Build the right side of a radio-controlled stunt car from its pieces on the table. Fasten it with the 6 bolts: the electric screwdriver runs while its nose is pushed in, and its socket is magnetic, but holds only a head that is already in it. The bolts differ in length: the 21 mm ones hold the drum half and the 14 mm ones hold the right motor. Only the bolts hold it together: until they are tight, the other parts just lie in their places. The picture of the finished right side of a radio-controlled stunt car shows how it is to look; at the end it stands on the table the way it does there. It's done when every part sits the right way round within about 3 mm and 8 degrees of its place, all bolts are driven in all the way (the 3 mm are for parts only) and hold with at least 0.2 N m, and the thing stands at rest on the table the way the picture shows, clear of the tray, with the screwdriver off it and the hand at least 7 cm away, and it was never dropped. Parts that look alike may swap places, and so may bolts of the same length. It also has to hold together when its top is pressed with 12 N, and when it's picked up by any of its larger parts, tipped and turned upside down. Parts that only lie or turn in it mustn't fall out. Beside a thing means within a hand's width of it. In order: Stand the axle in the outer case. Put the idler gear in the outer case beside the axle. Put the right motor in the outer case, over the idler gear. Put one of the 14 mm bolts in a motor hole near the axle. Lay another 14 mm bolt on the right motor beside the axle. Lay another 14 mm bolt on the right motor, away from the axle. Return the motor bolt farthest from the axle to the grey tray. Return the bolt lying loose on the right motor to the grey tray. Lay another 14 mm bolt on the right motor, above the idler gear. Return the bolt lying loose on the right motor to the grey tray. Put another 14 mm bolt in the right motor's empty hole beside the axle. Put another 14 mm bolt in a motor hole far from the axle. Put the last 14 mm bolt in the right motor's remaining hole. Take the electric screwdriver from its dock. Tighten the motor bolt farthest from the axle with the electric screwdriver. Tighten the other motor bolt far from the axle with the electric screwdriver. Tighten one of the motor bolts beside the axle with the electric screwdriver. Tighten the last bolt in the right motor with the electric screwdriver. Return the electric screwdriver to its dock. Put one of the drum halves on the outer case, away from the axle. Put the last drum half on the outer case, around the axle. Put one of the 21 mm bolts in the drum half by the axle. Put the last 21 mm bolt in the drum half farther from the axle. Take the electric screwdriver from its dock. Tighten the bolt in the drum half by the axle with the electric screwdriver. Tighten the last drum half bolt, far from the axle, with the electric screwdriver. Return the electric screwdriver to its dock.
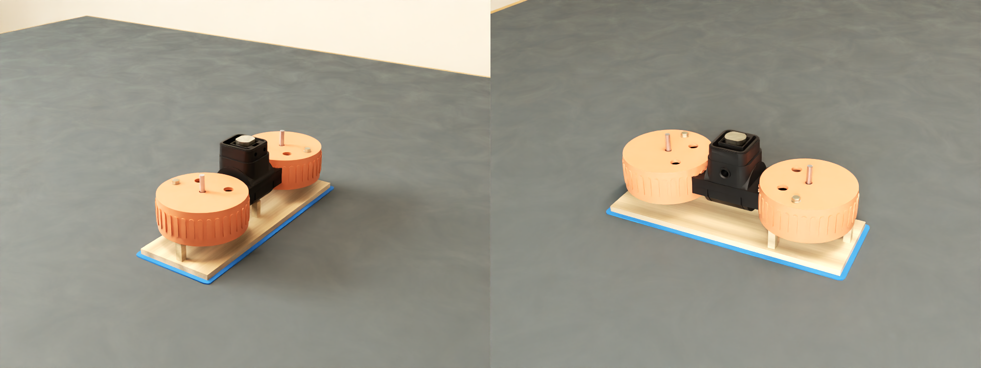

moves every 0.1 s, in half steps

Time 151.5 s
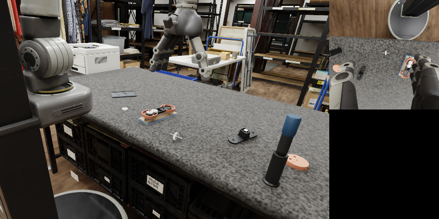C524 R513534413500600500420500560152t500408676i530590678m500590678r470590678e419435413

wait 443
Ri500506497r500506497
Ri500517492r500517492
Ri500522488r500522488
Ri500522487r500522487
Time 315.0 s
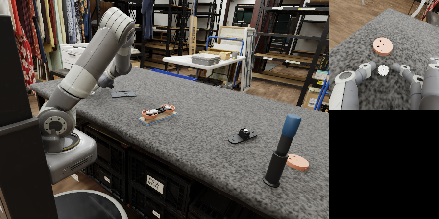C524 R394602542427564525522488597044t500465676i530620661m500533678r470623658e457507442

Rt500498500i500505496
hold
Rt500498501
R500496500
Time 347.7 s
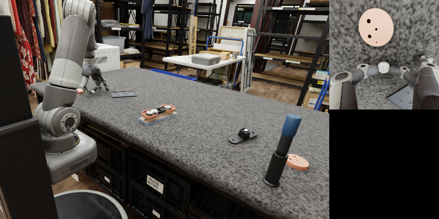C524 R396602541500600501542499591024t500475658i530604673m500522659r470601674e421498453

R536462481496516500500
R547456473496522498500t500508496
R561452467496530498500r500497501
R571450462495534497500
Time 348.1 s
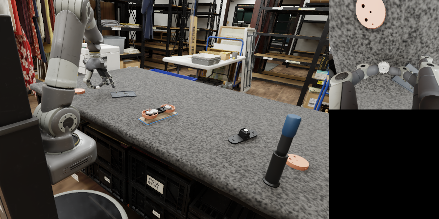C524 R407592535501600498559501581024t500475658i530604673m500522659r470595676e419494444

R580456457494538494500
R580460455494540494500
R582466454493540496500
R586474456492540498500
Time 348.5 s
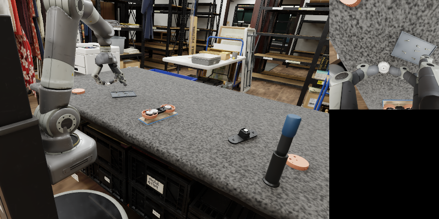C524 R425584525503600494580501560024t500475658i530604673m500522659r470595676e416491435

R588482457492542498500
R588488452493544496500
R590490449493542496500
R591490447492542498500
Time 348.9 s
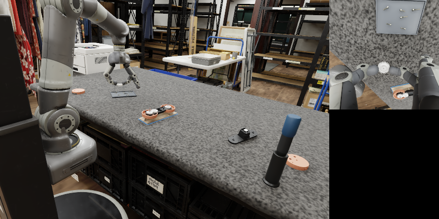C524 R445581514501599488595502530024t500475658i530604673m500522659r470595676e416490431

R590490449491544500500
R587492450492542498500
R587494450494542499500
R587494450493542501500
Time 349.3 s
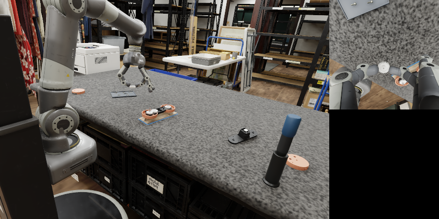C524 R464579503496599484600503497024t500475658i530604673m500522659r470595676e419490430

R587498450493542501500
R588506452493542501500
R590512452493542501500e550510509
R592520452494540503500
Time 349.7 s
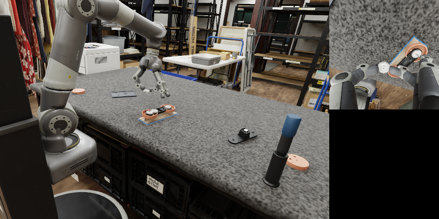C524 R484581492489598481594504465024t500475658i530604673m500522659r470595676e428492431

R589528455494538503500
R577534460495536502500
R562536466497530501500
R550534471497522501500
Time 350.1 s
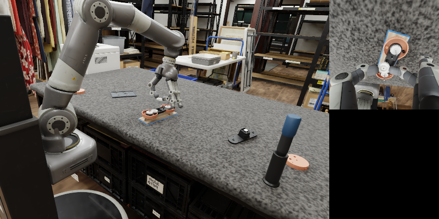C524 R499588484482597482582505442024t500475658i530604673m500522659r470595676e439496434

R535530483497514501500
R522526489500508500500
R508520493501504498500
R499514497
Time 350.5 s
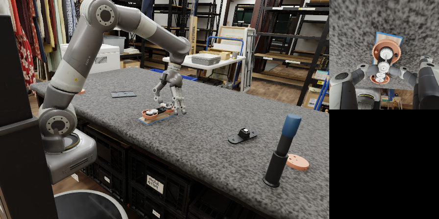C524 R503593481480596482578505438024t500475658i530604673m500522659r470595676e444498435

R498508499
hold
R500500500
hold
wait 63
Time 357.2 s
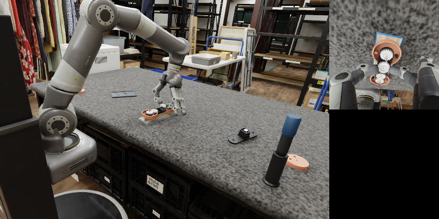C524 R503594481481596482578504438024t500475658i530604673m500522659r470595676e443497435

R500500500499500502500
R502502501501498503500
R504504502501496503500
R502504501501496503500
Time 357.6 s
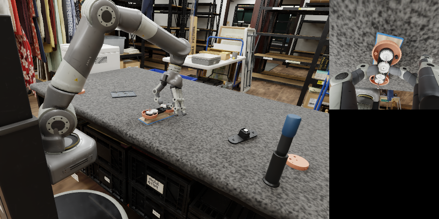C524 R504594481479596482579506439024t500475658i530604673m500522659r470595676e444498435

R502504501
hold
R500502500
R500504500501500498500
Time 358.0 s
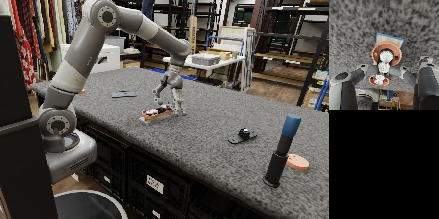C524 R504595482479596482579506440024t500474658i530604673m500522659r470595676e445498436

R500504500505500496500
R500504500506500494500
R498504499508500490500
R498504499511500488500
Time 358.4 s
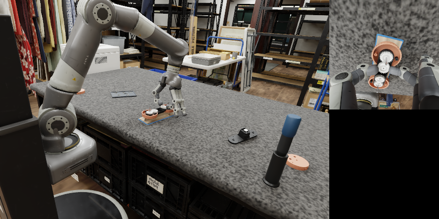C524 R503596482485598487580505440024t500474658i530604673m500522659r470595676e442496434

R498504499510500490500
R498502499509500491500
R500502500
hold
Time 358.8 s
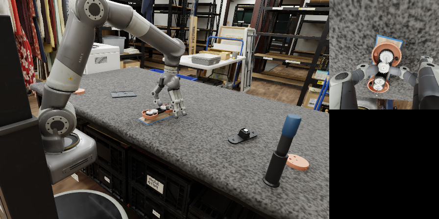C524 R503597481490599493580504440024t500474658i530604673m500522659r470595676e437494430

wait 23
Rm500488494
hold
hold
hold
hold
hold
hold
hold
hold
hold
hold
hold
R500500500501500498500
hold
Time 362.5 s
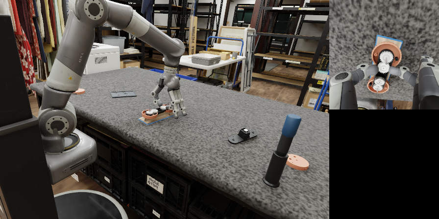C524 R503597481491599493580503440024t500474658i530604673m500522659r470595676e437494430

R500500500504500497500
R500500500506500494500
R500500500507500492500
R500502500506502494500
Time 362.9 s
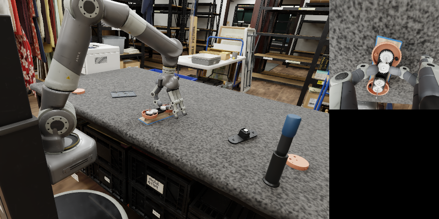C524 R503597481495600497580503440024t500474658i530604673m500522659r470595676e434493429

R500502500505502496500
R500504500504504497500
R500504500
R500502500500502500500
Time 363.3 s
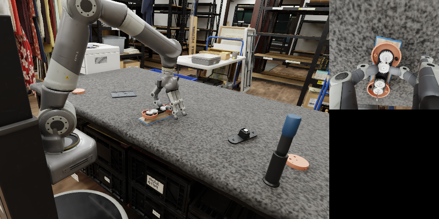C524 R503598481496600499579503438024t500474658i530604673m500522659r470595676e432492428

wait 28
Rt500509495
hold
hold
Rm500487494
hold
hold
hold
hold
hold
Rt500504498i500502499m500493497
Rt500501500i500501500m500499500
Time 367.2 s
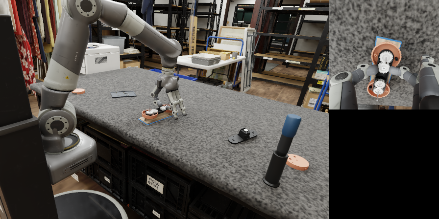C524 R503598481496600499579502438024t500474658i530605672m500522659r470595676e432492428

Rt500498500m500501500
hold
Rm500501500
Rt500497500i500502499m500503500r500502499
hold
